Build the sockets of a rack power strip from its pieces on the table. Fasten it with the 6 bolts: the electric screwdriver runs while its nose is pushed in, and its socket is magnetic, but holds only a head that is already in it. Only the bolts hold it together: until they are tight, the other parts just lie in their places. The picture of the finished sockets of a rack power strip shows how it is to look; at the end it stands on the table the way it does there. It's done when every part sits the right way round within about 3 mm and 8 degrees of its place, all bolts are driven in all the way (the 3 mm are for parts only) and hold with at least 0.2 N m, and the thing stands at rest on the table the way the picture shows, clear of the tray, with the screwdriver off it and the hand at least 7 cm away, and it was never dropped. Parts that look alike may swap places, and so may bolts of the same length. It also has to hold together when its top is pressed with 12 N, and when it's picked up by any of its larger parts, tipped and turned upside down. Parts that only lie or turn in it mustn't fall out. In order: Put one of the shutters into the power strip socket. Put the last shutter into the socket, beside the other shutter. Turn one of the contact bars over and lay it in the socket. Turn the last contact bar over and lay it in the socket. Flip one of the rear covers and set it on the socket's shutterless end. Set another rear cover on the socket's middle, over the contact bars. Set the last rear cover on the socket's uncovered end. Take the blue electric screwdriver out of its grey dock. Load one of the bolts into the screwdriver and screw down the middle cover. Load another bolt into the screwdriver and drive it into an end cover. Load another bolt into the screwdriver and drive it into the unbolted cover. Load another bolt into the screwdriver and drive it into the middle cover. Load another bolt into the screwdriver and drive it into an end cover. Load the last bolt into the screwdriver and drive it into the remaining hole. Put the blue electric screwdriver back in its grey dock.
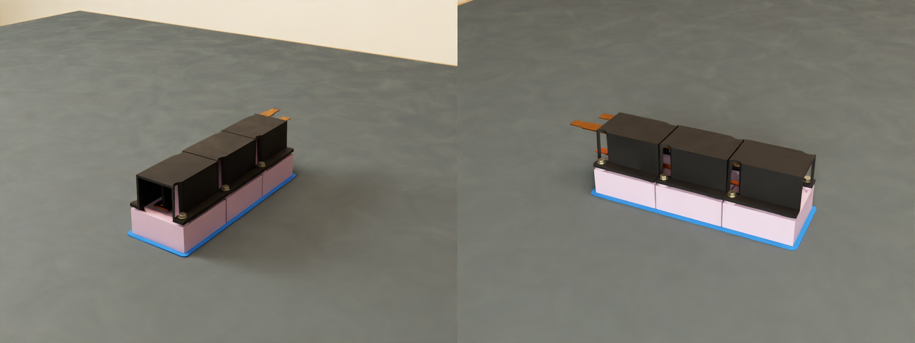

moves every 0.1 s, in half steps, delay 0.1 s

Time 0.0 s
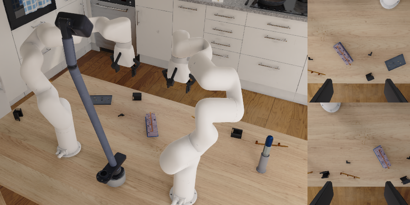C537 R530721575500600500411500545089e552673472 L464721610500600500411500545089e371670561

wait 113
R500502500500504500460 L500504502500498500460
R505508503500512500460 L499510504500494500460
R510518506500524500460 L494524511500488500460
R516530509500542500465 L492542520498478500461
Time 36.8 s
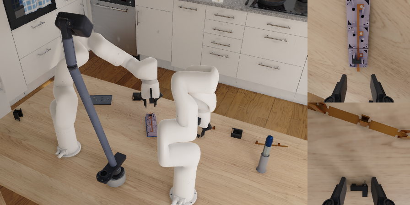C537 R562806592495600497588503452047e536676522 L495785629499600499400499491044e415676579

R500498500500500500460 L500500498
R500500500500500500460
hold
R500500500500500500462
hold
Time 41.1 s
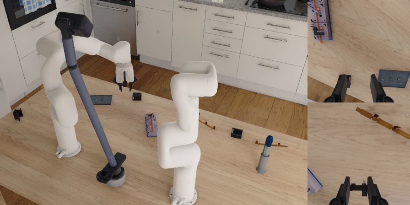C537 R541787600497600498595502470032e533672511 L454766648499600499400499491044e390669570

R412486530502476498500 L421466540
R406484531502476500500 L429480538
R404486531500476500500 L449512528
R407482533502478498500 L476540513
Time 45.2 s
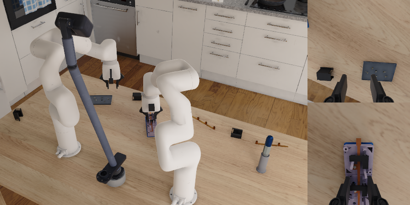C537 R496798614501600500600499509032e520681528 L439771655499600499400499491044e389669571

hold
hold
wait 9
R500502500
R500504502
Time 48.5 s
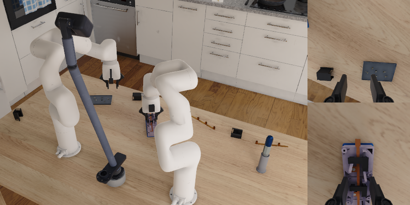C537 R497800614501600499600499509044e519682529 L439771655499600499400499491044e389669571

hold
hold
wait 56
R500494500
R500488500
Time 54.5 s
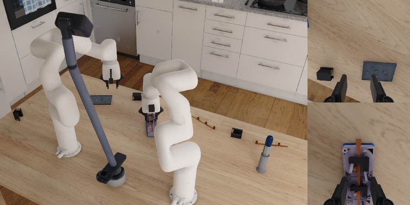C537 R496800614501600499600499509044e519682529 L439771655499600499400499491044e389669571

R500474500
R502464500
R507450503500498500500
R515446503500496500482
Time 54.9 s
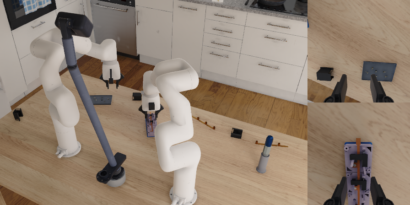C537 R497794614501600500600499509044e520680525 L439771655499600499400499491044e389669571

R536454504500490500500
R555468506500484500500
R576482510498480500500
R589490513500476500500
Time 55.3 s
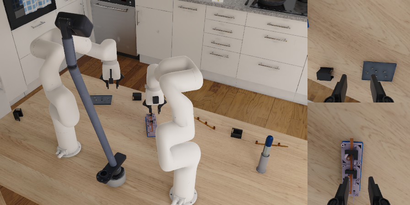C537 R505785615501600500598499518027e525677522 L439771655499600499400499491044e389669571

R598496515500472500500
R595500512500470500500
R593498512500472500500
R597498513500472500500
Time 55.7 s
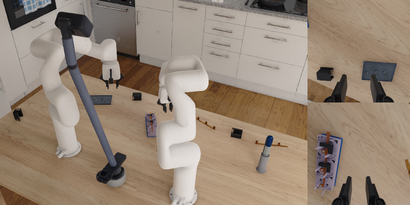C537 R525784618501600500593499537026e530677523 L439771655499600499400499491044e389669571

R601500515500472500500
R595502514498472500500
R591502513500472500500
R595502514500472500500
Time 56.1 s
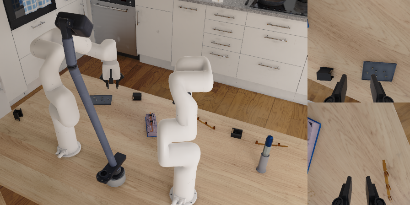C537 R545784621501600500583500556026e535678526 L439771655499600499400499491044e389669571

R588508511500474500500
R580516511500478500500
R557534508500486500500
R532550505500492500500
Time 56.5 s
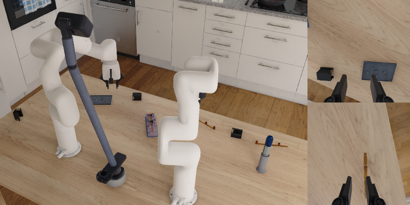C537 R563787624500600500572500569026e540682531 L439770655499600499400499491044e389669571

R507550503
R504534501
R502514502502500500500
hold
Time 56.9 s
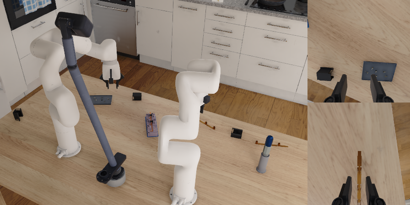C537 R566795625500600500570500571026e541684534 L439770655499600499400499491044e389669571

hold
hold
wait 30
R500504500
R500510500
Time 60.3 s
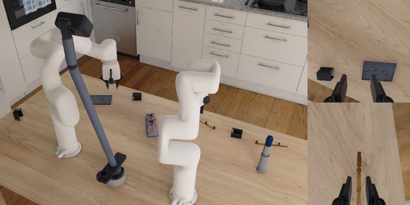C537 R566796624500600500570500571026e541684534 L439771655499600499400499491044e389669571

R500522498
R500536500
R502542500e496516519
R502538500
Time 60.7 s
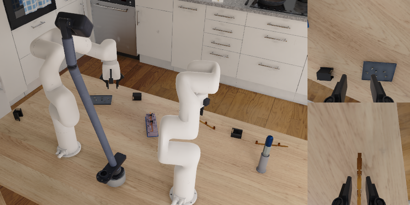C537 R566801624500600500570500571026e541687537 L439771655499600499400499491044e389669571

R500526502
R500518502
hold
R500500502
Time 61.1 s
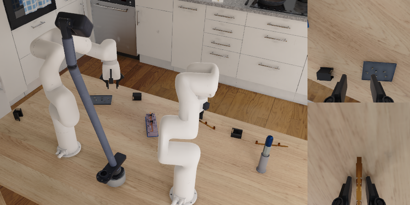C537 R566806625500600500570500571026e541689539 L439771655499600499400499491044e389669571

hold
R500502498500502500474
R500500500
R500500500500500500500
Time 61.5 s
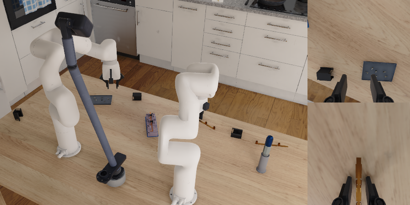C537 R566807624500600500571500571020e541689539 L439771655499600499400499491044e389669571

hold
hold
hold
hold
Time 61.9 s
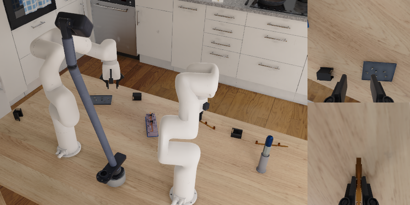C537 R566807625500600500571500571010e541689539 L439771655499600499400499491044e389669571

hold
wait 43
L500500500500500500482
R500494500 L505498497499494496500
R500484500 L516496490496488493500
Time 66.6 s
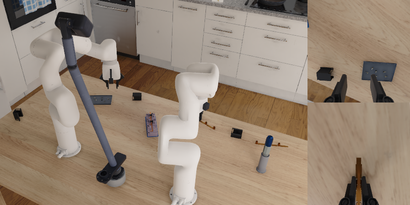C537 R566807625500600500571500571010e541688539 L439771655499600499400499491041e389669571

R500466500 L534488476493476487500
R500450500 L553482464488464482500
R498440498501502506500 L570474456481450478500
R495434497505504511500 L581470449474442475500
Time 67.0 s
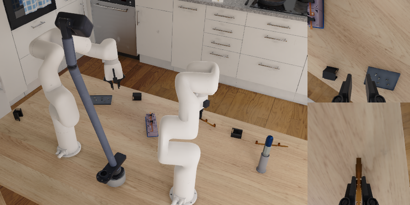C537 R566799624500600501571500571010e541685535 L447768650510599494405508470026e388669569

R488436492511510524500 L589466448472440473500
R477438491516514535500 L590466445465438473500
R475448487517518548500 L588470446462440476500
R470450486518520553500 L586474446458442478500
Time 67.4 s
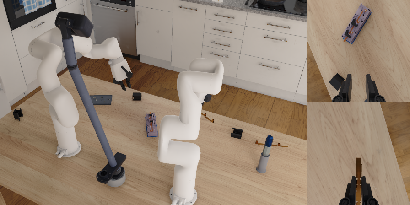C537 R562786623481598510575508565010e544679525 L465761639534592482430512430026e387669568

R470450484519522557500 L586474444454446479500
R466448485517520560500 L588472442453446480500
R466446485515518560500 L584470445449450483500
R464446485513516561500 L578472446446452485500
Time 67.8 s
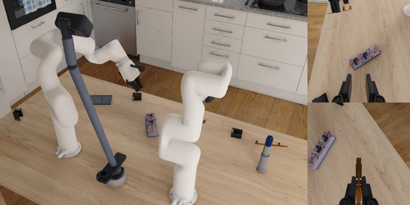C537 R556775620448581526577531556010e547676518 L484755627555579472463492407026e388669568

R470446484514516563500 L579472448442454486500
R472448484512514565500 L582470445440458487500
R474448483510512563500 L581470447440462489500
R472446484510508563500 L582470445438464489500
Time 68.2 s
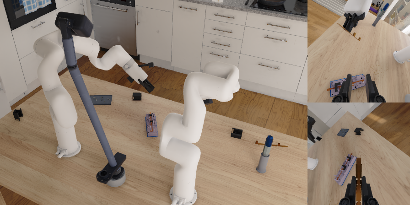C537 R549764617423550540564557552010e551675515 L500749617571559463491455411026e391669569

R470446484510506563500 L573476451441470491500
R472446484508504566500 L563478460447476493500
R472448484506502566500 L545482474460484494500
R471448482506500566500 L533486481472490496500
